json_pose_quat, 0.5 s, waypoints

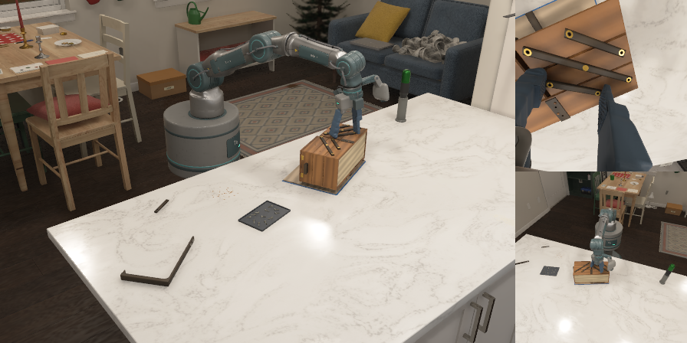R 747 -250 909, 11 11 -99, 72 67 16, 78. Base. Camera 1062 -2003 1674, -32 82 -47, 93 36 -1
{"arm": {"position": [0.747, -0.250, 0.909], "rotation": [0.031, 0.398, 0.914, 0.073], "gripper": 0.078}, "base": [0.000, 0.000, 0.000]}

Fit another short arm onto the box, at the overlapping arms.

{"arm": {"position": [0.747, -0.250, 0.907], "rotation": [0.031, 0.402, 0.912, 0.073], "gripper": 0.090}}
